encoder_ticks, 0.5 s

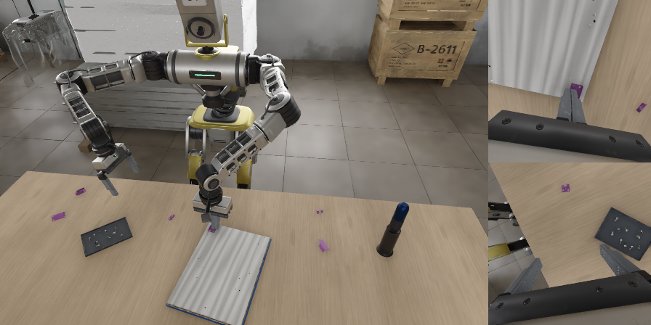R joints 85 61 -94 107 -86 71 -36, 431 -227 871, 4 25 -97, 99 -17 0, 110. L joints 93 18 -119 72 -78 64 42, 517 109 797, -1 1 -100, -15 -99 0, 0. Torso joints 372. Base. Camera 1143 332 1590, -76 -15 -63, -17 99 -3
3016,2739,979,3266,1069,2853,1644,110,3102,2250,689,2867,1164,2780,2526,0,372,0,0,2048

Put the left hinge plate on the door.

3016,2739,979,3266,1069,2853,1644,110,3103,2256,686,2880,1157,2772,2536,0,372,0,0,2048
